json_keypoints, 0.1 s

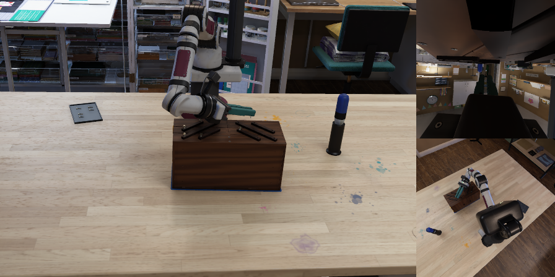R 393 90 197, -42 86 -30, -90 -43 2, 6. Camera 1669 -161 808, -87 9 -48, 8 100 4
{"arm": {"points": [443.2, -13.3, 233.0, 405.1, 95.4, 196.8, 381.6, 84.3, 197.4]}}

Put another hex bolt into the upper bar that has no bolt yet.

{"arm": {"points": [445.3, -4.1, 220.4, 404.2, 103.9, 186.6, 385.7, 95.2, 187.2]}}
